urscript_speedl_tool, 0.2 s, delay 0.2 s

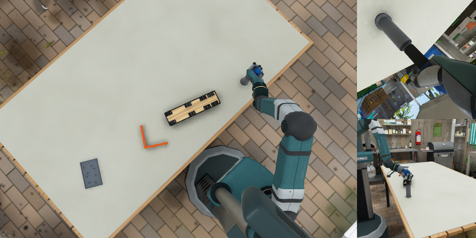R 427 1205 413, 60 17 78, -79 32 53, 0, tips 35 61 105, 21 37 74, 5 38 75. Base. Camera 1386, 1 99 11, 100 -1 0

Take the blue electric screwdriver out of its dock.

speedl(in_tool([-0.014, -0.001, 0.002, 0.00, 0.00, 0.00]), a=5)
rq_move(255)
set_thumb([0.000, 0.013, -0.012])
set_index([-0.001, 0.004, -0.007])
set_middle([-0.004, 0.004, -0.013])
set_base([0.000, 0.000, 0.00])
